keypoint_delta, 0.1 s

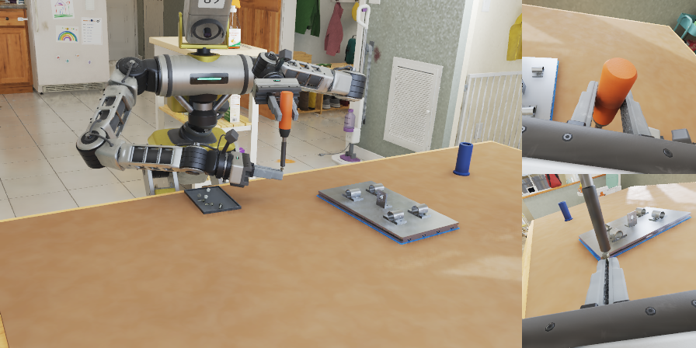R 62 457 1281, 98 16 7, 7 0 -100, 3. L 74 304 1273, 25 40 -88, -96 1 -27, 30. Base. Camera 1285, 2 34 94, 100 -4 0

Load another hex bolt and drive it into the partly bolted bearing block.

R502495492498500508499500517 L500500500510499503490499498 B500500500
